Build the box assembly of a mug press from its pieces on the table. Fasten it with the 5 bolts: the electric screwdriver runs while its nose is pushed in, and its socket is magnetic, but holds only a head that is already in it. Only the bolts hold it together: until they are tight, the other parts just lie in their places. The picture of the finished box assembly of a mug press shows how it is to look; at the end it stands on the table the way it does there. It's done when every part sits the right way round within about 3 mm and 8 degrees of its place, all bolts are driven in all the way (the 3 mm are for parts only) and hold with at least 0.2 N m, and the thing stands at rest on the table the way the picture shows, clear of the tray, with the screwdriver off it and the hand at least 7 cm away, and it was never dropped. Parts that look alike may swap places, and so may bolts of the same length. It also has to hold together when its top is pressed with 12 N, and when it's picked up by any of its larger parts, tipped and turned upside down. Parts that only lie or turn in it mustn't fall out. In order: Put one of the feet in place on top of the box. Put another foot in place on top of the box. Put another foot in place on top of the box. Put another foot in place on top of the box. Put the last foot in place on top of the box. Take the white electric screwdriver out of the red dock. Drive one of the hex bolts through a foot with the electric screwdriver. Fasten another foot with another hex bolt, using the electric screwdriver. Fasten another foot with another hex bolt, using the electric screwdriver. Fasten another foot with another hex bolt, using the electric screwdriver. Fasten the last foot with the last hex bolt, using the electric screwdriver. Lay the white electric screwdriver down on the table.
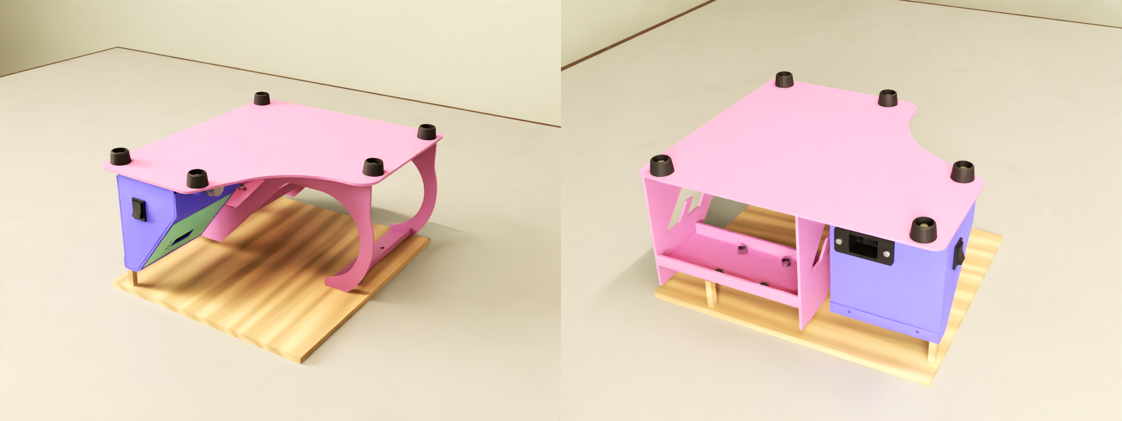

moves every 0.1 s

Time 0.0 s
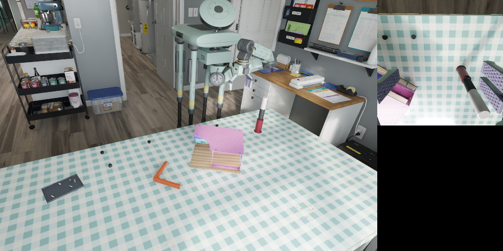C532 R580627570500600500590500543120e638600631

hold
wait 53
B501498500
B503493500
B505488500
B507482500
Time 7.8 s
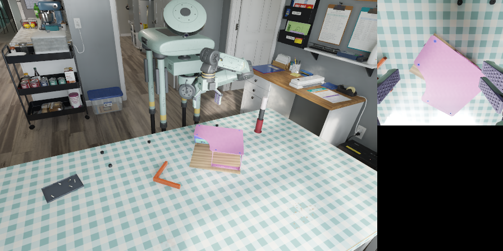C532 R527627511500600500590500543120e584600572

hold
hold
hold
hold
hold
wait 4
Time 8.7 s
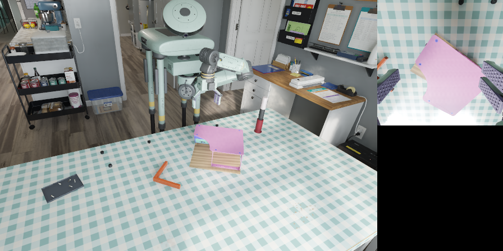C532 R526627510500600500590500543120e583600571

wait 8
R500500500500500500460
R496503501500500500460
R491506501500501500460
R483512501500502500460
R475517501500503500460
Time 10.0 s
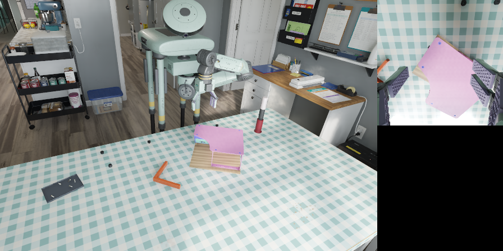C532 R522630511500600500591500541094e583600569

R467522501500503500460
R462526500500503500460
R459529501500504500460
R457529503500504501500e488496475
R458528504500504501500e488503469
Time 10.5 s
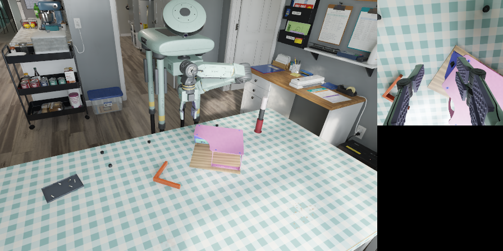C532 R502644512501600500594499535048e578599557

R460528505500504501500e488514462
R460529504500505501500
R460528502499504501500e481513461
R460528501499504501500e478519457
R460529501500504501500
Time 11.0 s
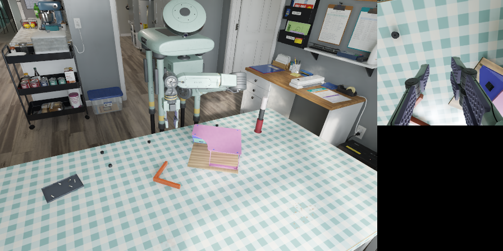C532 R480659515501600500596499528036e567606536

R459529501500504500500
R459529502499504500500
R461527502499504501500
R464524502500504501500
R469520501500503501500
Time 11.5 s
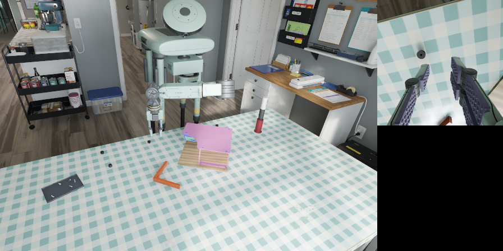C532 R459675517501600500598499520036e548609519

R476516501499502501500
R483511500
R490507500500501501500
R495503500
hold
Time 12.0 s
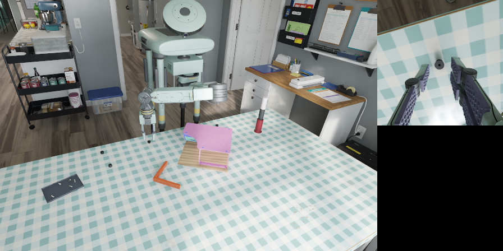C532 R450680518500600500598500518036e540611514

R500500500
hold
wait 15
R500500500500500500492
R500499500502500499500
R500499500505499499500
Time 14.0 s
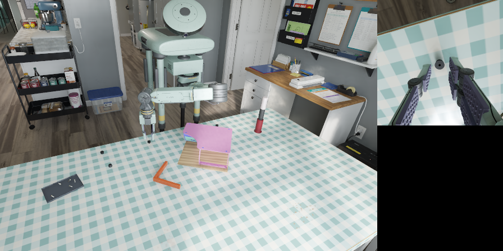C532 R450680518500600501598499518027e540611514

R499499500511498499500
R499499499517497499500
R499500499523497498500
R499500498528496497500
R498501498530496496500
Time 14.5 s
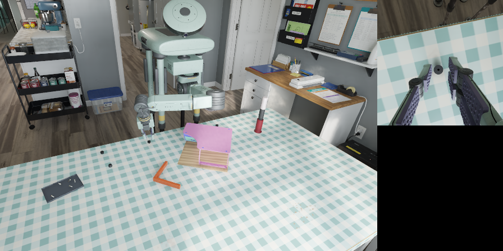C532 R450680517503595530597490521028e537620510

R498501499528496496500
R498502500524497496500
R499502500518498497500
R499502500514499498500
R500501500509499499500
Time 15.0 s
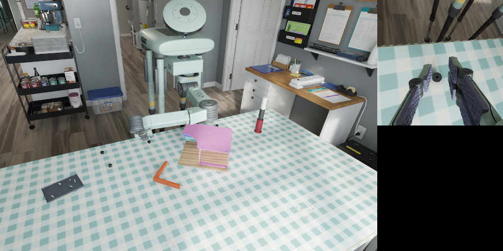C532 R449680517507573568595473518028e529633506

R500501500505500499500
R500500500
hold
hold
hold
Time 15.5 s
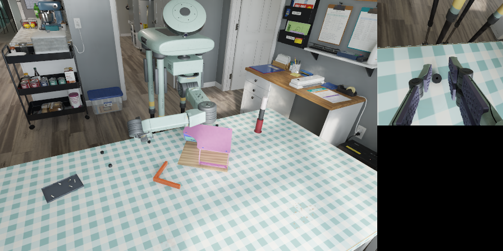C532 R449680517508568573594471517028e528634505

hold
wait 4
R500502500
R500508499
R500512499
R500511500
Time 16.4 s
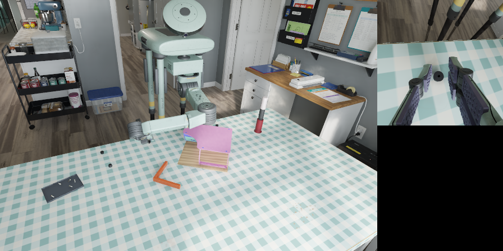C532 R449684517508568573594471517028e528636505

R500507500
hold
hold
R500500500500500500484
hold
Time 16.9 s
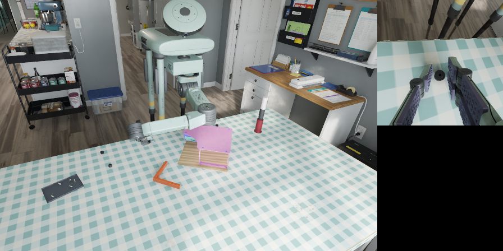C532 R449685517508568573594471517022e528637505

hold
hold
hold
hold
R500500500500500500490
hold
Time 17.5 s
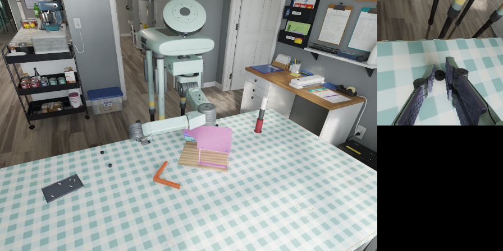C532 R449685517508568573594471517017e528637505

hold
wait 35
R500497500
R501491500
R504485498499499499500
R509482496498497496500
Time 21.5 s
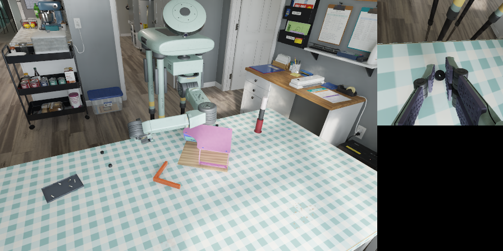C532 R450682516508568572594470517017e529635505

R517481492496494493500
R526479488494491490500e516466510
R531477485492489488500e517450515
R535476484491488486500
R538476484490488486500
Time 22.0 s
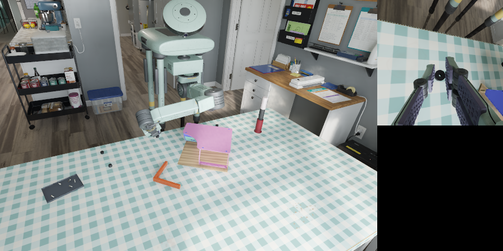C532 R462671510509575566584459535017e537616511

R539478484490487486500
R540477484490486487500
R539477484491486488500
R539476484490486488500
R538475484490486488500e513477523
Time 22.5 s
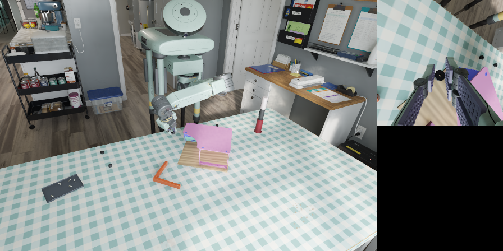C532 R484657500513585552558452565017e548600523

R536476485490486488500e513483521
R537478484489485489500e515492518
R538481484489484490500e516495517
R540485484489484490500
R541490482489483490500
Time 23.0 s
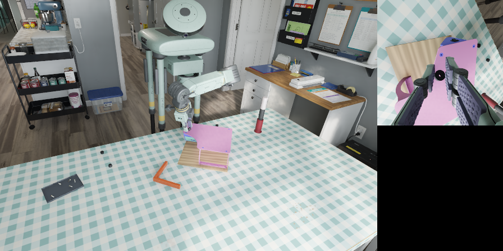C532 R502647491515591539530458586017e557594534

R542495480489482490500e515502514
R543499479488481491500
R543502479488481492500
R540504481489482493500
R534507484490483494500
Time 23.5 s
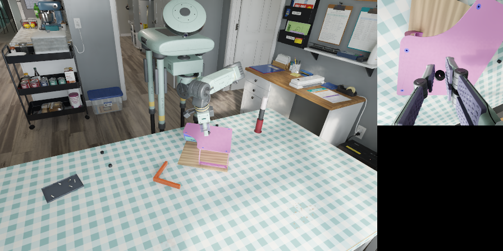C532 R527646479519595523489478597017e563593541

R525512488491486495500e510506508
R516516493493490496500e513515504
R509517496495493497500
R505514498497496499500
R502511499
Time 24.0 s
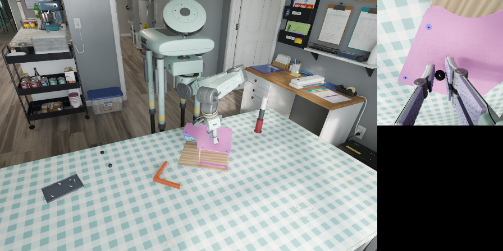C532 R535653474521596515471491595017e568598543

R501510499
R500507499
hold
hold
R500502500
hold
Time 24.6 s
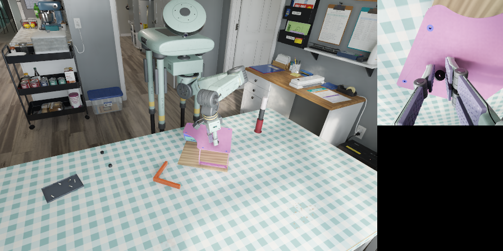C532 R536655474521596515471491595017e569599543

R500502500500500500514
R500502500500500500513
hold
hold
hold
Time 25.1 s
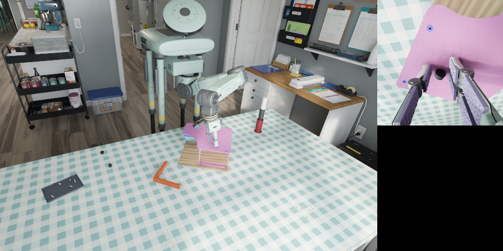C532 R536656474521597515471492595030e569599543

R500499500500500503500
R500495500501501508500
R502494500501504516500
R504495500501506526500
R506498500501508534500
